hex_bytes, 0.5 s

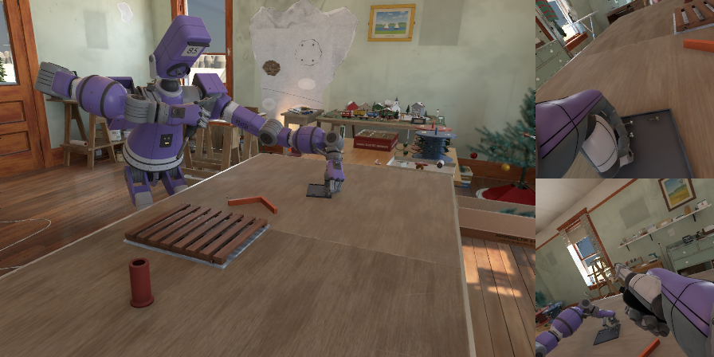R -186 180 1198, 53 44 72, 84 -24 -48, 0, tips 67 95 79, 21 34 77, 5 30 65, -11 29 63. L 239 478 1361, -19 98 0, -18 -3 98, 0, tips 18 -39 106, 19 -52 108, 7 -43 69, -10 -41 61. Base. Camera 1237, 1 29 96, 100 -2 0

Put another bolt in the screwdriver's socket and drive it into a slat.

800800800800800800FFF8008008008008008008008008008008008008007FF7BE800800800FFF8008008008008008008017FE7BC8007F07C9800800800
